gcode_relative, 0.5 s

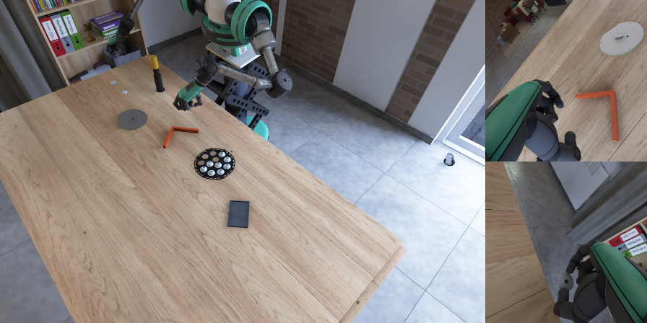R 428 -518 822, 0 0 -100, 65 -76 0, 14, tips 17 27 107, 18 67 108, 6 45 64, -10 42 57, -22 41 52. L 479 269 933, 0 1 -100, -94 35 0, 26, tips 16 -19 107, 16 -75 108, 6 -43 74, -10 -40 66, -21 -39 59. Base. Camera 1021 1173 1774, -45 -48 -75, -73 68 1

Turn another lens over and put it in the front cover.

T1 G91 G1 X0.0 Y0.0 Z0.0 A0.0 B0.0 C0.0 S0.0
M100 (base) -0.2 -14.0 0.0
